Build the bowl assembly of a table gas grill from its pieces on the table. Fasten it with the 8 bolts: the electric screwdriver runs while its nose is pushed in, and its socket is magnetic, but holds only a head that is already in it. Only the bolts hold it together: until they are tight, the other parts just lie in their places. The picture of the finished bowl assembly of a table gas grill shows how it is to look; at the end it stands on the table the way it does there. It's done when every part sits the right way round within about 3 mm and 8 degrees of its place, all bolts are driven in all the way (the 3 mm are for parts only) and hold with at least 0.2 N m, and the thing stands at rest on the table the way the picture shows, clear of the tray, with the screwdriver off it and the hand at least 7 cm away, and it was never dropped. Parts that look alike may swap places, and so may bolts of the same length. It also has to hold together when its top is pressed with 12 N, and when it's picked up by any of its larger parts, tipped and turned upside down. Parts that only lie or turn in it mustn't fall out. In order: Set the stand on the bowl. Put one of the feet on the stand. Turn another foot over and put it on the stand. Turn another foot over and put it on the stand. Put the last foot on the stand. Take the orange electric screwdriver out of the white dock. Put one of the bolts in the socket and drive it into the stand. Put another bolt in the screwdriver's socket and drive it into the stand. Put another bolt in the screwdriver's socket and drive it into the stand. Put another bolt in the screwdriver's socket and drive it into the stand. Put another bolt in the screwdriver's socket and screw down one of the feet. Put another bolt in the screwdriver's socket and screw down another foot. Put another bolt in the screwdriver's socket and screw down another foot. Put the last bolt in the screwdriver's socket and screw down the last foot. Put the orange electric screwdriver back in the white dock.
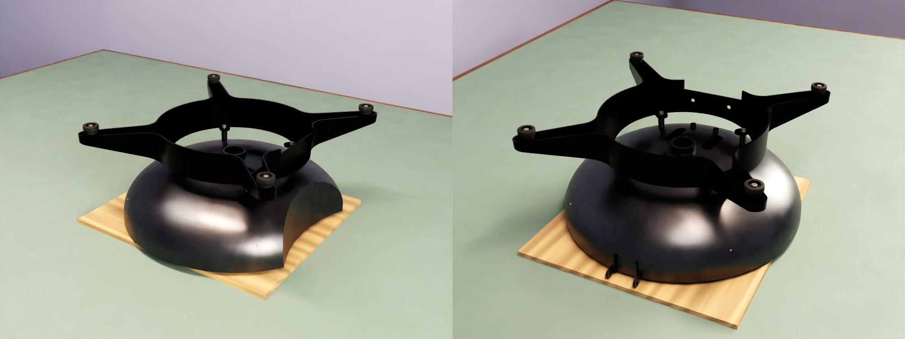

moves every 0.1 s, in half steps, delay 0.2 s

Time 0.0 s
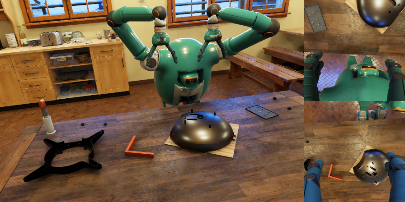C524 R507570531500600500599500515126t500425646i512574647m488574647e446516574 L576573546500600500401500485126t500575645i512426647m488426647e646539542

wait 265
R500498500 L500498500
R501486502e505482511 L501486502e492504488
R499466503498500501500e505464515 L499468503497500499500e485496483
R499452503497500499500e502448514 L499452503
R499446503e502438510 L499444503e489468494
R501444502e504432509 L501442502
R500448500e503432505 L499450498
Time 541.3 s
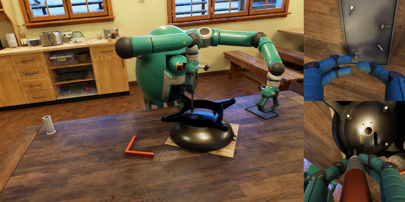C524 R542599501500600500447500415018t500481646i512516646m488517646e469540483 L643645512487599490595515528009t500514629i512487631m488488631e656563589

L500510500
L500510500
L500510500
R500510500 L500512500
L502510499
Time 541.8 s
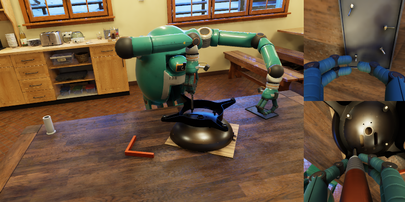C524 R542600501500600500447500415018t500481646i512516646m488517646e469540483 L642648512487599490594515529009t500514629i512487631m488488631e656564588

L501508497
L501508497
L500508500
R500510500 L500506500
L500506500
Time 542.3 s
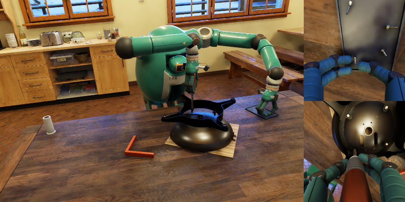C524 R542600501500600500447500415018t500481646i512516646m488517646e469540483 L643651512487599489594516529009t500514629i512487631m488488631e655566588

L502506499
L500500500
hold
hold
hold
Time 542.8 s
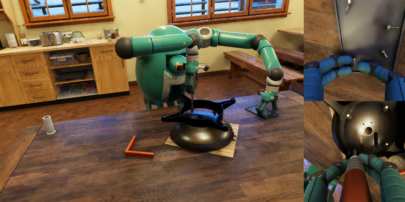C524 R542600501500600500447500415018t500481646i512516646m488517646e469540483 L643652512487599489594515529009t500513629i512487631m488488631e655566588

hold
hold
hold
R500510500 Li500501500
L502502499t500498499i500503499m500502499
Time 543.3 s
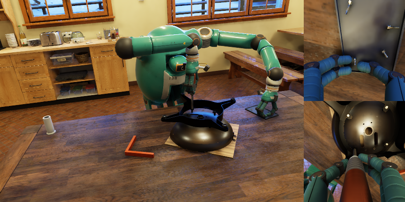C524 R542600501500600500447500415018t500481646i512516646m488517646e469541483 L643652512487599489594515529009t500514629i512487631m488488631e655566588

Lt500496498i500504498m500503498
Rm500481492 L501502497t500495498i500504498m500504498
R500510500500502500500 L501502497t500496498
L500502500i500502499m500503499
Rt500521491 L500504500t500499500i500501500m500501500
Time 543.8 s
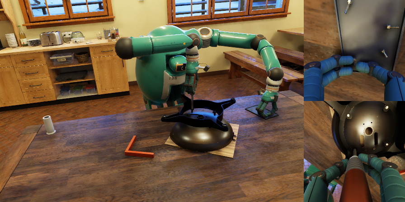C524 R542600501500600500447500415018t500481646i512516646m488517646e469541483 L643652512487599489594515529003t500510628i512491629m488490629e655566588

Lt500498500i500502500m500502500
R500510500 Li500502500m500502500
L500502500t500498500
L500504500t500498500i500502500m500502500
Lm500502500
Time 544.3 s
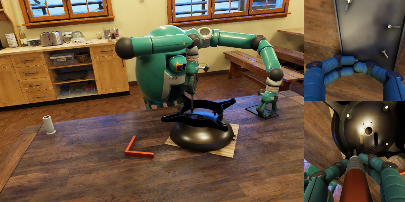C524 R542600501500600499446500416018t500481646i512516646m488517646e469541483 L643652512487599489594515529000t500507627i512493629m488493629e655567588

Li500502500
Lt500498500i500503500m500502500
Lt500498499i500503499
Lt500497499
Rt500520491
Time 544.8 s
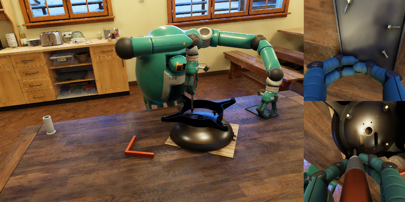C524 R542600501500600499446500416018t500481646i512516646m488517646e469541483 L643652512487599489594515529000t500506627i512494629m488495629e655567588

Lt500499500i500501500
hold
Rt500521491
Ri500486495
hold
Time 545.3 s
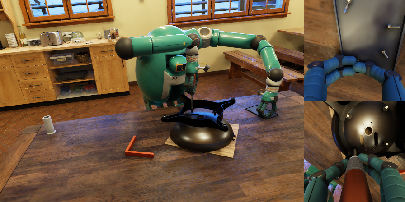C524 R542600501500600499446499416018t500481646i512516646m488517646e469541483 L643652512487599489594515529000t500506627i512495629m488496629e655567588

hold
hold
Rt500520491i500487495
hold
hold
hold
hold
Rt500521491
hold
hold
hold
Rt500520491
hold
hold
hold
hold
hold
Rt500521491
hold
hold
hold
Rt500520491
hold
hold
hold
Ri500486495
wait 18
L500502500
R500500500 L500488500
R500486500 L500470500500502500500i500501500
R500466500 L496454500496522500500t500499500
R500446500 L488450503490544502500m500501500
R500434500501500497500m500482493 L484456508486562504500
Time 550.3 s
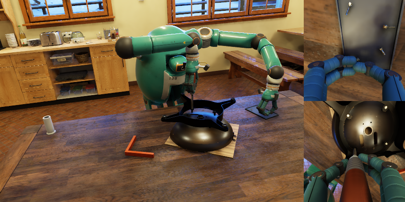C524 R542599501500600500446500416018t500481646i512516646m488517646e469540483 L643648512487599489595515527000t500506628i512495629m488496629e656565588

R504436500i500487495 L479468512484574503500i500501500
R513442500503502492500 L478474510479578503500
R523452503507502486500t500520492 L479476507477578502500
R528468503510504482500 L479478507476578500500
R530482504510504480500 L479480507474578501500
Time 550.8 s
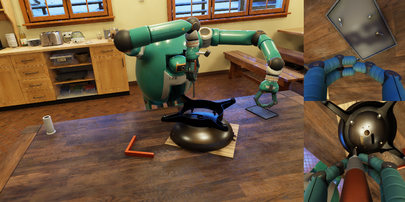C524 R544582501505600501446504416018t500481646i512516646m488517646e469533485 L638638514477596485592517463000t500506628i512495630m488496629e657561594

R531496505510504480500t500519492m500483493 L479480507471578500500
R533500505512504479500i500488495 L479480507471578498500
R533504505512504479500t500518492 L477482508469576499500
R533504505511504477500 L478482510466576498500
R534508506511504477500 L480482509463574497500e502496519
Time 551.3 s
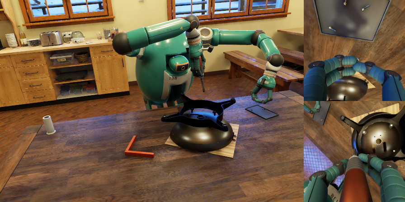C524 R553579502524597511445522419018t500481646i512516646m488517646e467536484 L632632516465592482543498410000t500506628i512496630m488496629e658561599

R534508506512504479500 L480480509462572498500
R535510504512504479500 L480480509459572497500
R534512502512504479500 L480482509458572495500
R533510505512504479500 L477480508455570494500
R536510507512502479500e497528497 L477480508455570494500
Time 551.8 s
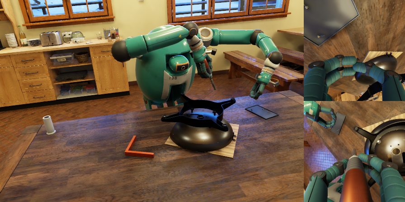C524 R563582504543588520449542425018t500481646i512516646m488517646e465543483 L626626519454586477478464409000t500506628i512496630m488496629e659561604

R537514509512502479500 L478480510453568493500
R538516507512504479500 L478482510450566492500
R538516507512504479500 L478482510448564493500
R539518508510504480500 L477482508448564493500
R543526511510502482500 L475484507447562489500
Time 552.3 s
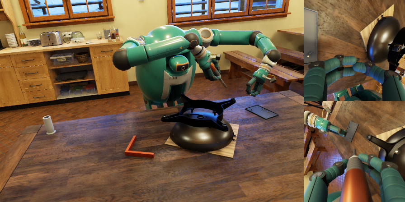C524 R573585506560575528457559432018t500481646i512516646m488517646e465552482 L619621521444578474431438462000t500506628i512496630m488496629e659563610

R542532514508502488500 L474486505447560489500e499508512
R537534514504500494500 L473492504455548492500
R530530513501500497500 L473500499465536496500
R522522510 L478514495481520498500
R513514505 L483514492
